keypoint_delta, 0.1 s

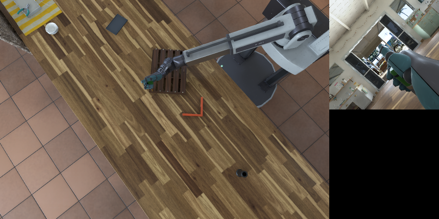R -109 1212 361, -5 -8 -100, -99 -14 7, 0, tips 66 95 79, 22 37 77, 5 33 74, -11 33 74, -28 38 74. Base. Camera 1434, -2 98 21, 100 2 0

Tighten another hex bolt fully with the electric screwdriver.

R500504500499497500499497501t498501500i500500494m500501492r500500493l500500498
